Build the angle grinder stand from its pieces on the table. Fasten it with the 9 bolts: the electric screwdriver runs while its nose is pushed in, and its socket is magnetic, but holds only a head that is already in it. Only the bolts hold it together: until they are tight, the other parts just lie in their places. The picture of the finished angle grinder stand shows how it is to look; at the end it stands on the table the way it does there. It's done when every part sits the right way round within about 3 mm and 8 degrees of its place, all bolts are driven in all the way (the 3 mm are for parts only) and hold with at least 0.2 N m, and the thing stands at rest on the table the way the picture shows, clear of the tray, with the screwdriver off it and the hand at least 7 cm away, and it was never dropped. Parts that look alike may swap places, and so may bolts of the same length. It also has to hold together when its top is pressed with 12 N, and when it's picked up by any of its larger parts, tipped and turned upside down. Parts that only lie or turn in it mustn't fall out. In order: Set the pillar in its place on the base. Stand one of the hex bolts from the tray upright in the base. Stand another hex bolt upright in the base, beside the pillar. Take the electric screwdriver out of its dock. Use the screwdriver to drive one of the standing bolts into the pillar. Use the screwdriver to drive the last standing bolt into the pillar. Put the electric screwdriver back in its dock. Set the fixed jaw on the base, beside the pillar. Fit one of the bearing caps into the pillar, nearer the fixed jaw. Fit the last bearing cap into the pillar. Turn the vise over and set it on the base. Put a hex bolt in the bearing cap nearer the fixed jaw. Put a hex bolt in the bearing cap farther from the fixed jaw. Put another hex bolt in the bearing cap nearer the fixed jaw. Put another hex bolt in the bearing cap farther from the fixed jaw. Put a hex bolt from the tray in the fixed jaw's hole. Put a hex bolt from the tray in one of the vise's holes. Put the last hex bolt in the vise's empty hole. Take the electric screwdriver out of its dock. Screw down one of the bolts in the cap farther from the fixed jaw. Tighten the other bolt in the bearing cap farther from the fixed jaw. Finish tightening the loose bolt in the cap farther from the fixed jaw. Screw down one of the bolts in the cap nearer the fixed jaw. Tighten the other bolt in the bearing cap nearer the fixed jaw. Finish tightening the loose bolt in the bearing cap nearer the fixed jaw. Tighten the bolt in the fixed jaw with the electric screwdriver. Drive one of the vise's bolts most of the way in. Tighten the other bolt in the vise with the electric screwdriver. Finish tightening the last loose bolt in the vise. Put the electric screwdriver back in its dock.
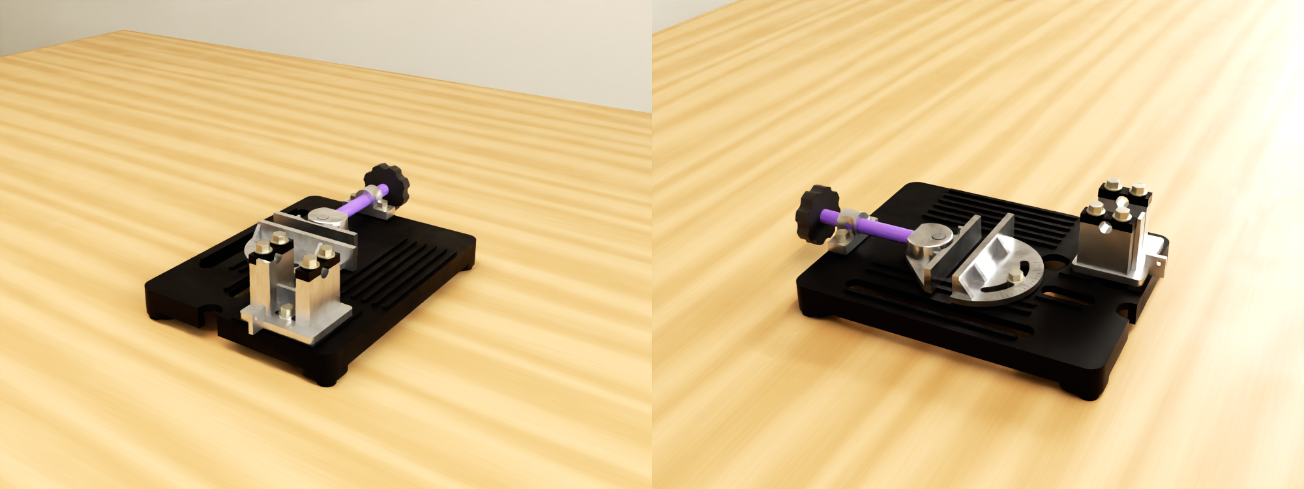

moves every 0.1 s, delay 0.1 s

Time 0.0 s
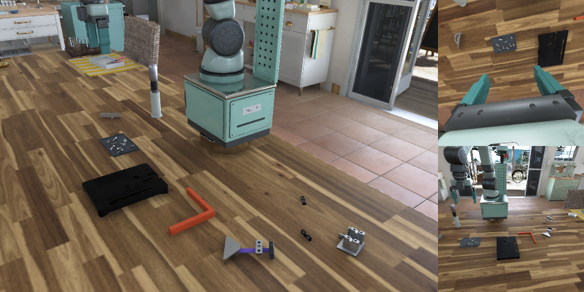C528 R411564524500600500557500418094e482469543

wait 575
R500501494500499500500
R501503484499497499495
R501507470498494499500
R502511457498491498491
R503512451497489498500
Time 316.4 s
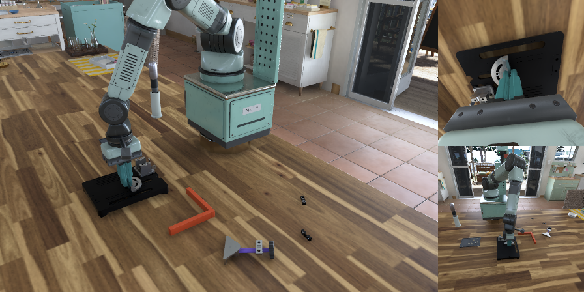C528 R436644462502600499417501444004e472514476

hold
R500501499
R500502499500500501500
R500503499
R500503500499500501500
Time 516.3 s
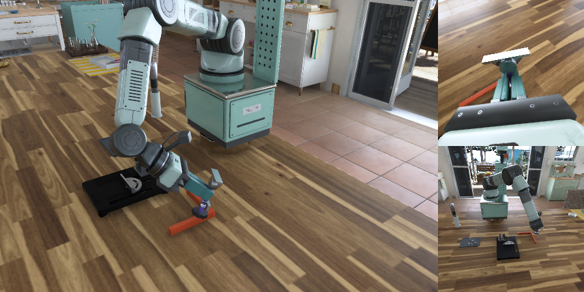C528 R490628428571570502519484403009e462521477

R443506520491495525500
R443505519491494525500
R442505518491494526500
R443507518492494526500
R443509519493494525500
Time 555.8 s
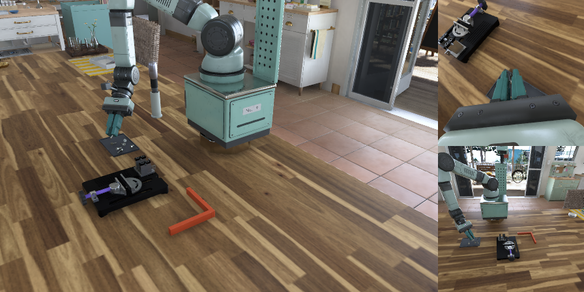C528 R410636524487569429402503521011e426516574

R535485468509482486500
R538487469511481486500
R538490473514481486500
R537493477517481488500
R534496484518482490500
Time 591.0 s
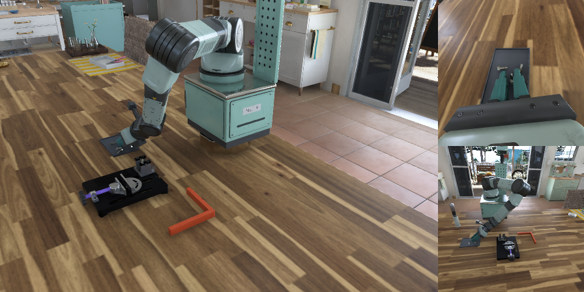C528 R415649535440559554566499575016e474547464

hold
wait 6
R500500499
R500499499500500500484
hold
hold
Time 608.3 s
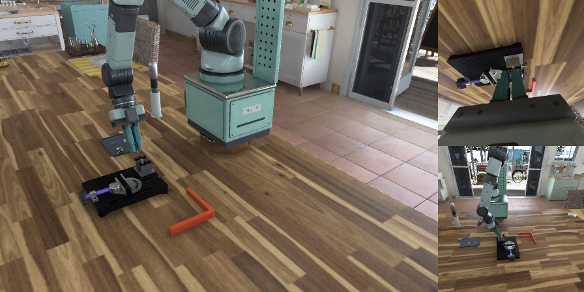C528 R439631486522590463583503555011e454503496

R499503500
R499502500
R499502500
hold
R500501500
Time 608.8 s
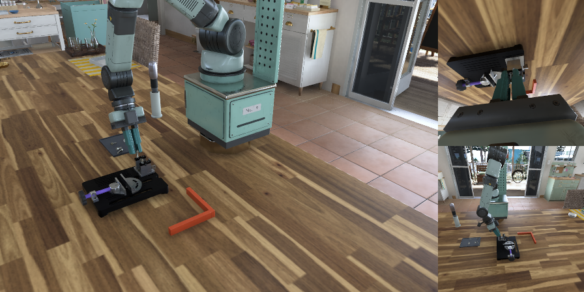C528 R439633486522590463583503555011e453504495

R500501500
R500501499
R499501499
R499502500
hold
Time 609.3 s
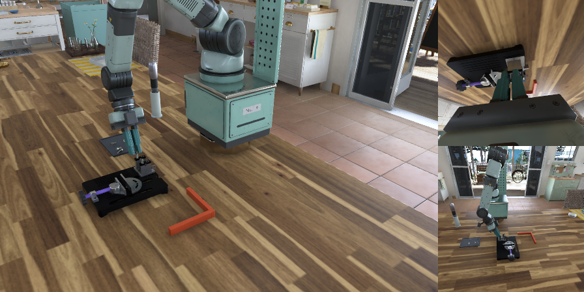C528 R439633486522590463583503555011e453504495

R500502500
hold
hold
R500502500
R501503500
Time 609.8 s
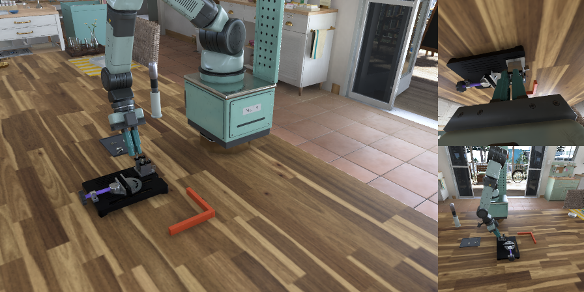C528 R438634486521590463583503555011e453505495

R501503500
R501502500
R500502500
R500502500
hold
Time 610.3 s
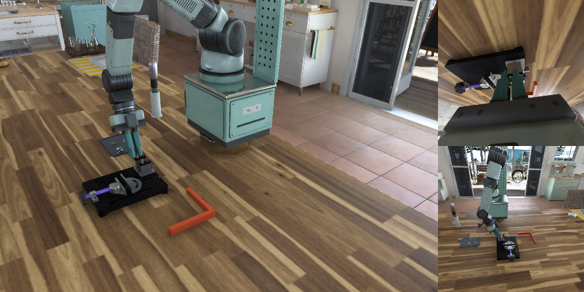C528 R439635486522590463583503555011e452506495

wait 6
R500500500500500500514
R500500500500500500505
hold
hold
hold
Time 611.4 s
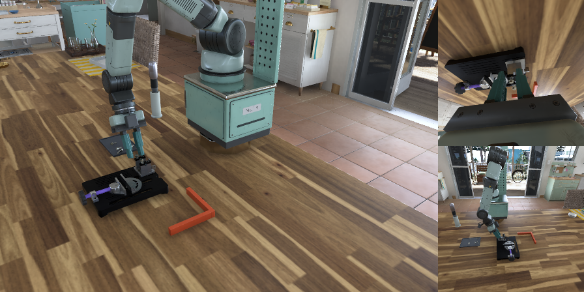C528 R439636486522590463583503555016e452506495

hold
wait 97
R499493500
R499484499
R498478500
R497478501502500502500
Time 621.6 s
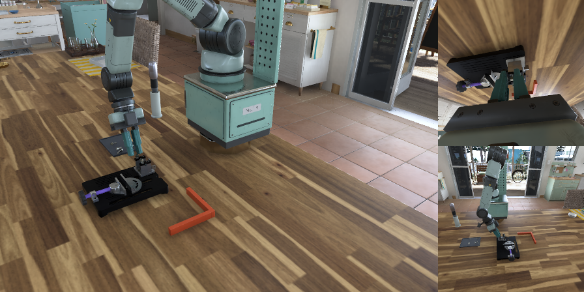C528 R438633486521590463583503555016e453504496

R491488504505501505500
R484499506508502509503
R476512510511502514500
R470520514515503518500
R469523518518503519500
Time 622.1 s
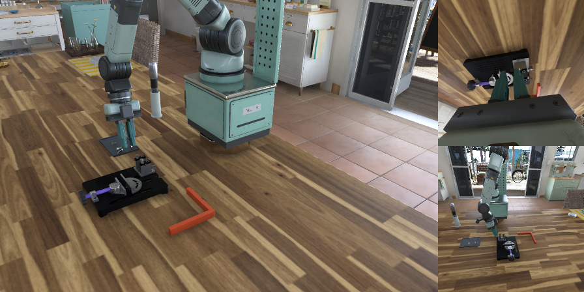C528 R432629489509596473584507554017e460499495

R470522521520503519495e514522471
R473519526522503518500
R476515530523503517500
R481511532522503515500e521531469
R486509533523504514500
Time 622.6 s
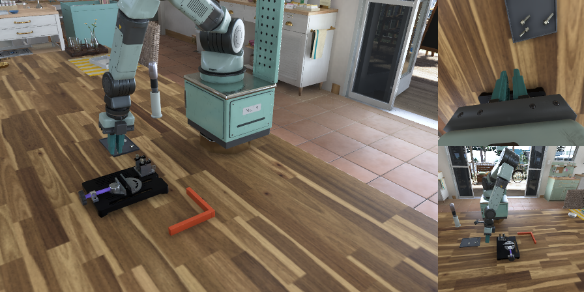C528 R417640503476596513583514554014e467513478

R492505532524504513500
R497501531525505512500
R502498532526506511500
R505496532525507510500
R509496531525508509500
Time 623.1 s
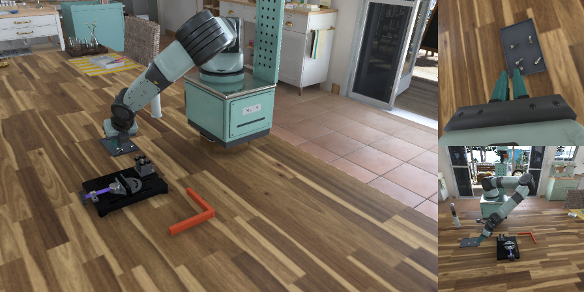C528 R415642518463578550585508552014e495547459

R513496528523508507500e541575510
R512499522518507505500
R508502514511504503500
R504502506505502502500
R502501502
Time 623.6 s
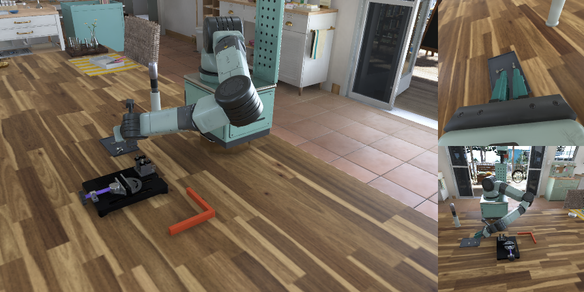C528 R420640531463551578590500543014e514581461

hold
hold
hold
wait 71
R498503503
R495507509
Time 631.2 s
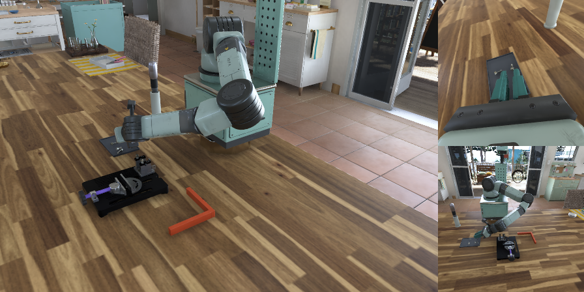C528 R420641531463550579591500542014e515583462

R493510514
R493511517
R493510516
R494508513
R495506511e488501500
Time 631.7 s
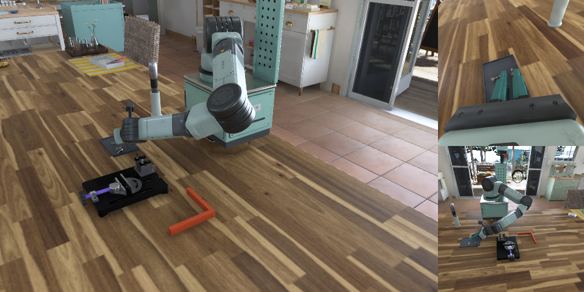C528 R417646539464550579591500542014e508587463

R496506510
R497505508
R498503505
R499501503
R499500502
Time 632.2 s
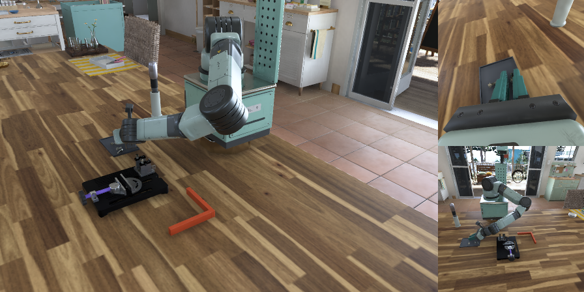C528 R415648543463550579591500542014e504587463

R499501502
hold
R500501501
hold
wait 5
R500500500500500500486
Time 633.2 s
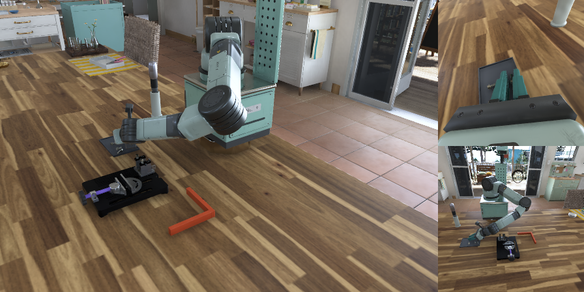C528 R415648543463550579591500542014e504587463

hold
hold
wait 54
R500497500
R499489500
R500480499499500500500
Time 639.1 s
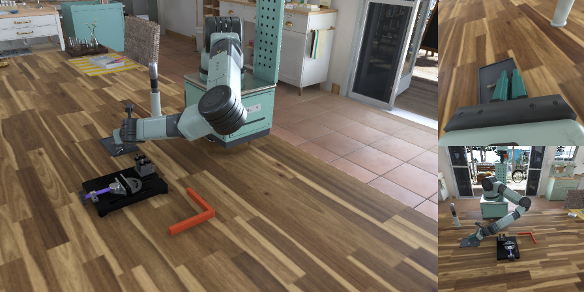C528 R415648543463550579591500542011e504587463

R502473497497502501500
R507470491492504502500
R514476483485507504500
R519484476479510506500
R520489471476512506500e500438497
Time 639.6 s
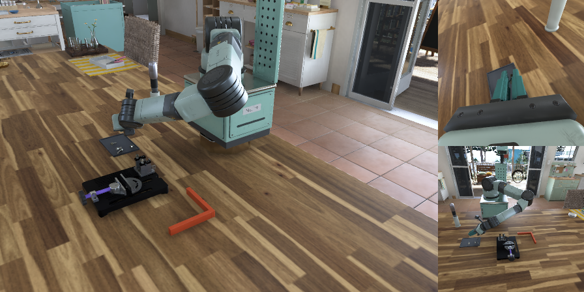C528 R418636539466558574593508537011e504570459

R518492469475513506500
R519494467475514506500
R520495465476515507500
R520494465477516506500
R519493463477516506500
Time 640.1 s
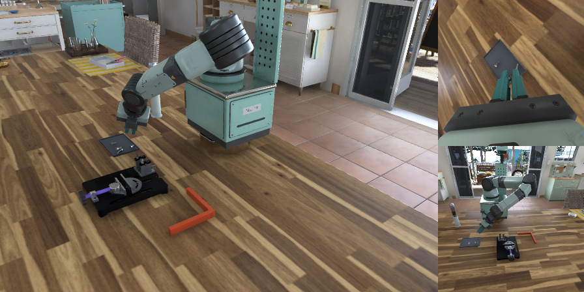C528 R429631521471583548595532501011e507537460

R518492464477517505500
R517492464478517505500
R516490465478518504500
R516489465479519504500e513471514
R516488468479520503500
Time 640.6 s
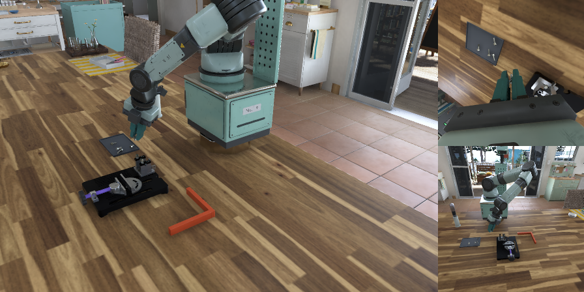C528 R437627503473593523587534463011e512522465

R516489471480520502500e513477514
R516491473480521502500
R515495475481521501500
R515499477482521500500
R514505480483521499500e508500502
